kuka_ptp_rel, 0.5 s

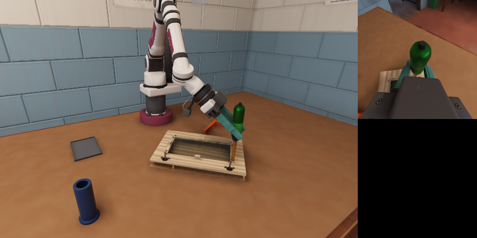R joints 13 35 107 -84 -45 75, 514 39 151, 55 51 -66, 59 -80 -13, 31. Camera 873 -397 426, -78 48 -40, 52 86 2

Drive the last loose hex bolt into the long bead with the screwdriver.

PTP_REL {A1 2.84, A2 3.68, A3 -5.94, A4 -4.70, A5 -6.84, A6 11.28}
GRIP(0.0)
